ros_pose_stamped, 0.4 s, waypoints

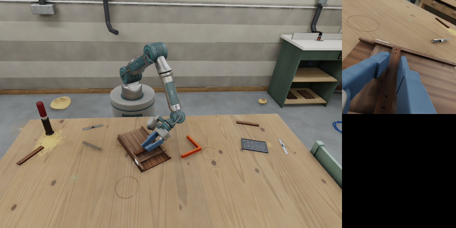R 601 95 807, 42 -77 -49, -88 -48 0, 21. Base. Camera 1526 130 1654, -82 9 -56, 9 100 3
pose: {position: {x: 0.6012, y: 0.0951, z: 0.8068}, orientation: {x: 0.742, y: -0.439, z: 0.436, w: 0.258}}
gripper: {position: 0.0206}
base: {forward: 0.0000, left: 0.0000, turn_left: 0.000}

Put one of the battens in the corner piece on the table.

pose: {position: {x: 0.6025, y: 0.0918, z: 0.8030}, orientation: {x: 0.739, y: -0.437, z: 0.441, w: 0.262}}
gripper: {position: 0.0158}
